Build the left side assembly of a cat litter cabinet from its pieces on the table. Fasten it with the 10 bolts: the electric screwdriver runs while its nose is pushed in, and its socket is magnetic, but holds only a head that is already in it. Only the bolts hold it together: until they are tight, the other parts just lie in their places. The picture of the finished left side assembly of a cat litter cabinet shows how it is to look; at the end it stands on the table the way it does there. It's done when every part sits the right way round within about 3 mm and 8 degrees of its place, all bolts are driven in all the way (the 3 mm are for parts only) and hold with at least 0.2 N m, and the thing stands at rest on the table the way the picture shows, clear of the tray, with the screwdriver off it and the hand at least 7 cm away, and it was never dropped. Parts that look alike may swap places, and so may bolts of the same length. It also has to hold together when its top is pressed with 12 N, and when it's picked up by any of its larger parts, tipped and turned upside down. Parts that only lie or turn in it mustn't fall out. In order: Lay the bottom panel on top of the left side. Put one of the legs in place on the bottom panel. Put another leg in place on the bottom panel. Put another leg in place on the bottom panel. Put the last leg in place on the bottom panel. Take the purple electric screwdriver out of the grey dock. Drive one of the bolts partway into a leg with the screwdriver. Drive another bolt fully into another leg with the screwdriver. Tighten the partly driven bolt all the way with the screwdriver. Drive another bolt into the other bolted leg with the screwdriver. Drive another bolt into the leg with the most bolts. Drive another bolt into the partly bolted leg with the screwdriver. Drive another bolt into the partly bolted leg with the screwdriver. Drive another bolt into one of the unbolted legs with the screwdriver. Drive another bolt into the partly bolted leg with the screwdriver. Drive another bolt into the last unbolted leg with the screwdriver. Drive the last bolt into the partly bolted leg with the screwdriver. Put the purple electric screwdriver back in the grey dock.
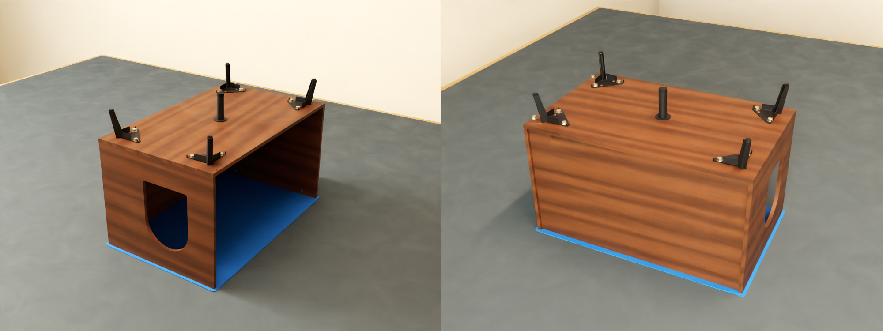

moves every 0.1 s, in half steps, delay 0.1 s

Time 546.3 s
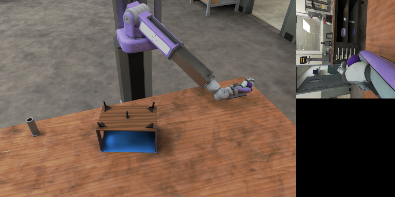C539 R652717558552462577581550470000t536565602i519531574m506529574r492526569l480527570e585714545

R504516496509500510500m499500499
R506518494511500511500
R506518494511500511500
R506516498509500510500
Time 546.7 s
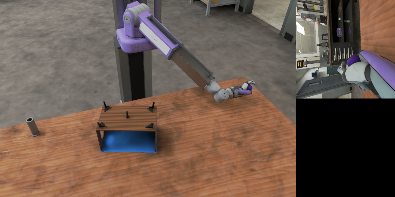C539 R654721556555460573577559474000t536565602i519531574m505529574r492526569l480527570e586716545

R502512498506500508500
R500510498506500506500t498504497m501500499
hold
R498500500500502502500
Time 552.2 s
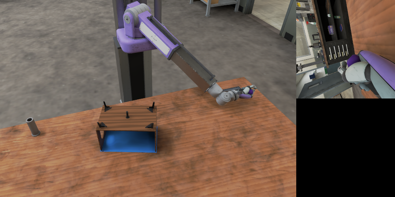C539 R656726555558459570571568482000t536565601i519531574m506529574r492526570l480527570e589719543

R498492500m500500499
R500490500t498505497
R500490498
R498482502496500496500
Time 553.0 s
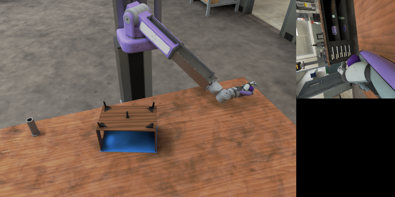C539 R655720556555459573575563479000t536565602i519531574m506529574r492526569l480527570e588715543

Rl504501483
hold
hold
Rl503500483
Rm500500499
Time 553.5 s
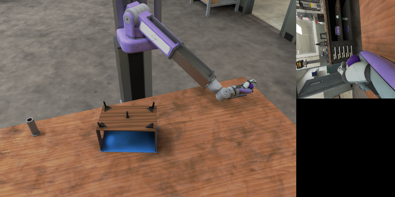C539 R655717557554459574577560477000t536565602i519531574m505529574r492526569l480527570e587713544

hold
hold
hold
Rm500499499
hold
hold
Rl503500484
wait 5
Ri501499488
Rm500500499
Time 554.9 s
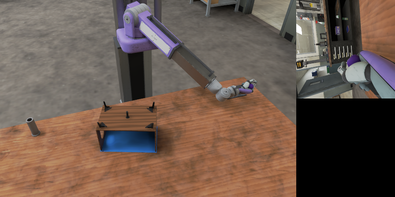C539 R655717557554459574577560477000t536565602i519531574m505529574r492526569l480527570e587713544

hold
hold
hold
hold
Rt499505497
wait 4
Rm500501499
hold
hold
Rt498505497
Rm500500499
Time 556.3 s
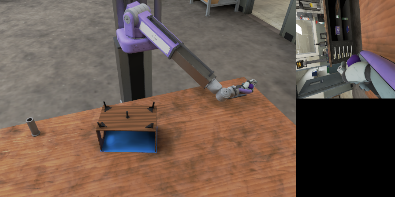C539 R655717557554459574577560477000t537565602i519531574m505529574r492526569l480527570e587713544

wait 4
Rm500499499
R498494502t497505497
R498482498
R494470494498500502500
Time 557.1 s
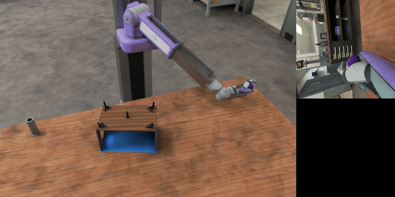C539 R655717557554459574577560477000t536565601i519531574m505529574r492526569l480527570e587712544

R483464485496504500500l502500484
R469464478492510500500
R454466469490516499500
R440466459486518499500
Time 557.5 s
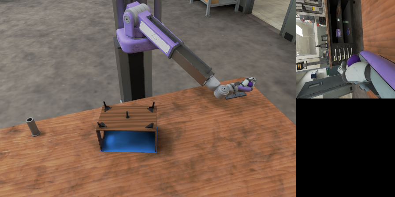C539 R649710552558462572575558469000t536565601i519531574m505529574r492526570l479527570e581705543

R429466452484520499500l503500483
R421464450482524501500
R417466451482524501500
R413466449482526499500
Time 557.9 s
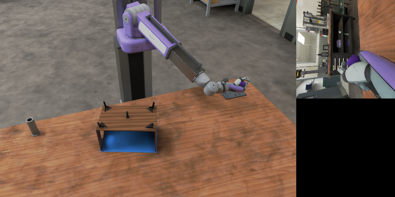C539 R634704541569471566569553451000t536565601i519531574m505529574r492526569l480527570e564697542

R409464447482526499500l503500483
R407460447482526501500
R411462449482524501500m501500499
R413464447480524501500
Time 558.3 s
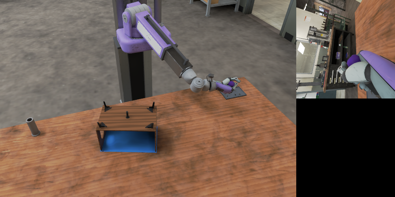C539 R616697530580478556559546433000t536565601i519531574m506529574r492526569l480527570e546690542

R415464447482524499500
R417464447482524499500
R417462445484524499500m500501499
R417460445484524499500
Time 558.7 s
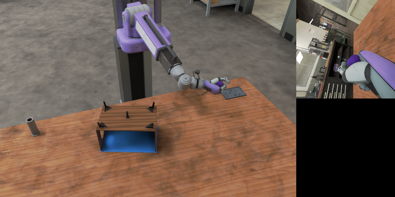C539 R599691518589484544546535419000t536565601i519531574m506529574r492526569l480527570e531684541

R415458443484524499500m499501499
R417460443484524501500l504500483
R417462443484524501500
R417464443484524501500m500500499
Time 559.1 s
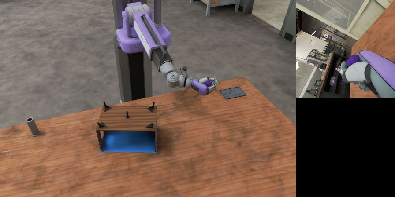C539 R583683505595489530532525409000t536565601i519531574m505529574r492526569l480527570e518678540

R417464443484526501500l503500483
R417466443486526501500
R417466445484526501500m500499499
R417464447484524501500
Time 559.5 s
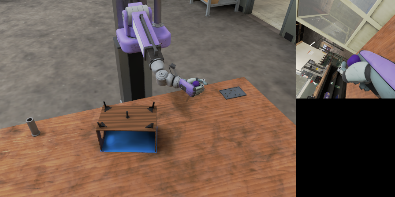C539 R565677493599492514515514402000t536566601i519531574m505529574r492526569l480527570e506674538

R417464449484524501500t498505497
R413462447484526501500
R413460447484526501500
R417460447484524501500
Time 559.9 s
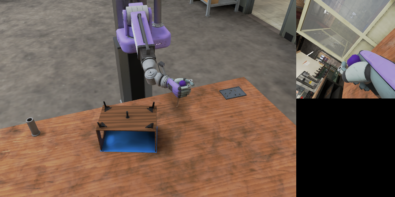C539 R548670481600493498498503400000t536566601i519531573m505529574r492526569l480527570e495670535

R419464442482524501500
R421466440482524501500
R418466438482526501500
R419464440482526501500l503500483
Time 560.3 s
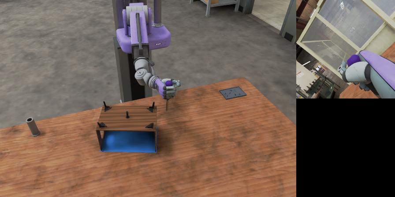C539 R531663468598493482481490402000t536566601i519531573m505529574r492526569l480527570e486668529

R421466446484524501500
R423468448484522501500
R431476454486520501500m500500499
R442482461488520501500
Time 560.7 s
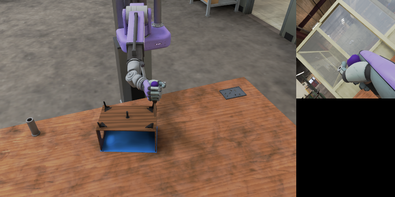C539 R516657457594491468467479408000t536566601i519531573m505529574r492526569l480527570e478667523

R452490469492516500500
R463498476494512500500
R477512483496508500500
R489520491
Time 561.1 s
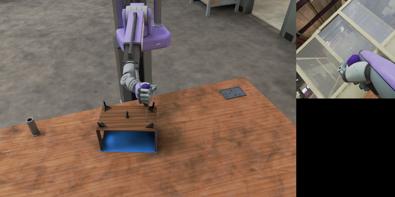C539 R508657451591489460459474413000t536566601i519531573m505529574r492526569l480527570e474669519

R500520496498502502500
R502516500500502502500
hold
Rt499506497m501501499
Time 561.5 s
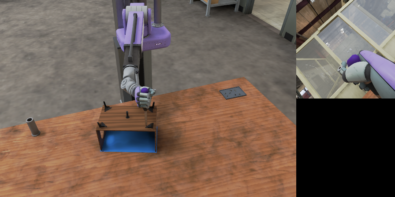C539 R508661450591489459458473413000t536566601i519531573m505529574r492526569l480527570e475672519

hold
Ri500499488
hold
Rm500500499
hold
Rt498505497m499500499
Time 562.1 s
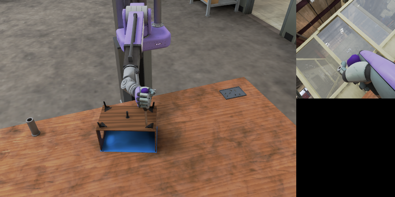C539 R508661450591489459458474413000t537566602i519531573m506529574r492526569l480527570e475672519

hold
hold
hold
hold
Ri501499488m500499499
Rt497505497
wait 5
Rm501500499
hold
hold
hold
hold
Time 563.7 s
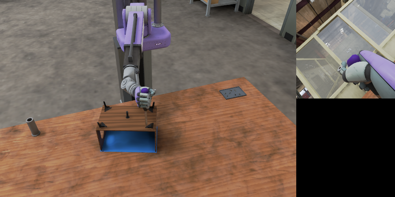C539 R508661450591489459458474413000t536566602i519531573m506529574r492526569l480527570e475672519

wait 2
R498498502m499500499
R498502502t498504498
R498504502
R500504502m500501499
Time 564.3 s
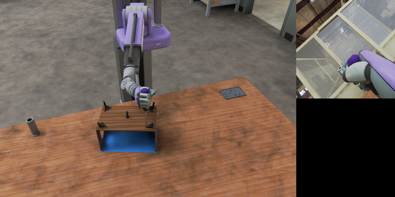C539 R508662450591489459458474413000t536565602i519531573m505529574r492526569l480527570e475673519

R500504502
R500504502
hold
R500500502
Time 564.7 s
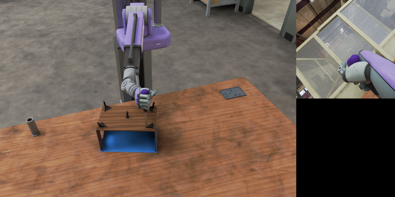C539 R508663450591489459458474413000t536565602i519531573m505529574r492526569l480527570e475674519

hold
R498498502m500500499
R498498502
hold
R498498502i502498488
Rm501499499
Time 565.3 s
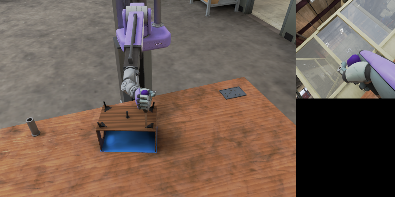C539 R508663450591489459458474413000t536565602i519531574m505529574r492526569l480527570e475674519

R498498502
R498498502t498505497
Ri501499488
R498500502m500500499
R500500502
R500500502
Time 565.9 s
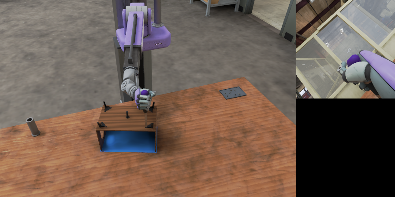C539 R507664450591489459458474413000t536565602i519531574m506529574r492526569l480527570e475675519

R500500502
Rm499500499
R500500502
Ri500499488
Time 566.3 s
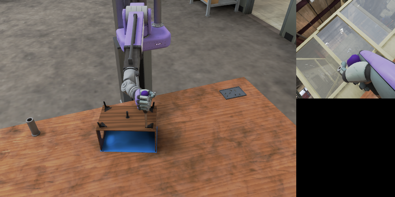C539 R508665450591489459458474413000t536565602i519531574m506529574r492526569l480527570e475675519

Rl502500483
R498498502
hold
Rl503500483
hold
hold
Ri501499488
Rm501501499
hold
hold
Rl503500483
Rm500500499
hold
hold
Rl504500482
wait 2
Rm500499499
Rl503500482
